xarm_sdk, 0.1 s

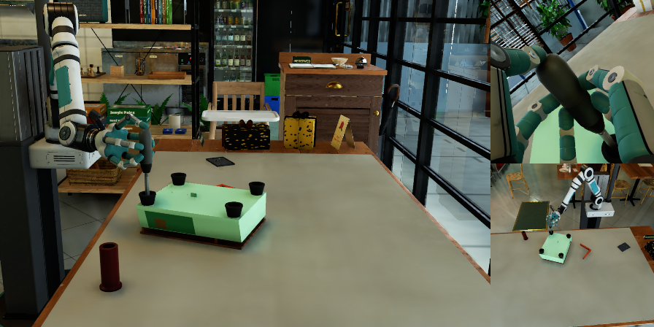R 441 -517 240, 87 -49 0, -3 -6 -100, 57, tips 0 -55 145, 20 -5 145, 19 20 144, -22 17 143, -20 -6 145. Base. Camera 712 -1854 573, -1 96 -27, 100 1 2
arm.set_servo_cartesian([440.7, -517.3, 239.7, -89.9, -3.8, -119.2])
arm.set_gripper_position(306)
arm.move_thumb(0.0, -54.6, 145.0)
arm.move_index(20.2, -5.0, 145.5)
arm.move_middle(19.0, 19.8, 143.7)
arm.move_ring(-21.6, 16.8, 142.9)
arm.move_little(-20.1, -6.0, 145.3)
base.move(0.0, 0.0, 0.0)

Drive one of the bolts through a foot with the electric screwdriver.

arm.set_servo_cartesian([440.7, -517.4, 236.5, -90.1, -3.6, -119.2])
arm.set_gripper_position(227)
arm.move_thumb(-1.0, -23.1, 135.9)
arm.move_index(-23.9, -8.6, 110.0)
arm.move_middle(-17.0, 10.3, 123.8)
arm.move_ring(16.2, 10.6, 124.1)
arm.move_little(23.8, -15.9, 109.5)
base.move(0.0, -0.2, 0.0)
